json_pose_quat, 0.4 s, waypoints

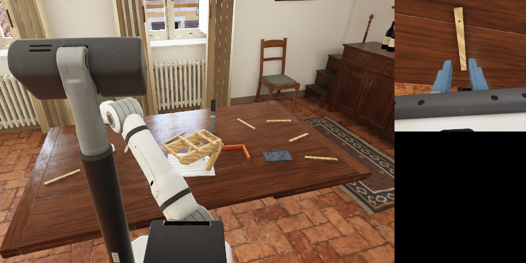R 496 399 111, -25 -14 -96, 51 -86 0, 26. Base. Camera -437 -22 874, 86 1 -50, 1 -100 0
{"arm": {"position": [0.496, 0.399, 0.111], "rotation": [0.037, 0.954, 0.263, -0.141], "gripper": 0.026}, "base": [0.000, 0.000, 0.000]}

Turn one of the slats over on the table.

{"arm": {"position": [0.535, 0.422, 0.052], "rotation": [0.057, 0.941, 0.263, -0.203]}}
